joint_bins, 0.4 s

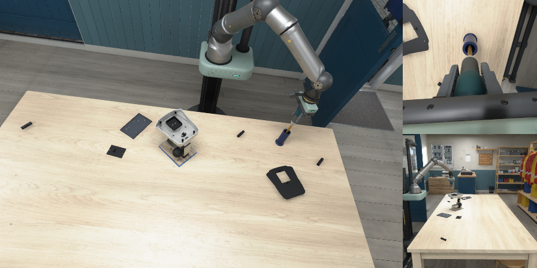R joints -24 41 25 84 -19 59 -45, 493 382 986, 1 0 -100, -99 -16 -1, 34. Torso joints 549. Base. Camera 1214 -102 1788, -57 4 -82, -7 99 9

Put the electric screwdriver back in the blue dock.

125 141 123 136 122 108 133 57 128 128 128 128
